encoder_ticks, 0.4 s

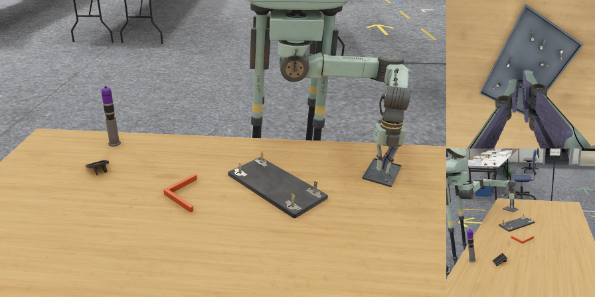R joints -91 90 86 107 -91 -94 -20, 609 295 38, 0 0 -100, -6 100 0, 6. Torso joints 598. Base. Camera 1841 -113 788, -86 -9 -50, -10 99 -1
1011,3070,3025,3269,1013,981,1823,6,598,0,0,2048

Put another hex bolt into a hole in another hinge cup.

1064,3083,2992,3323,983,954,1753,0,615,0,0,2048
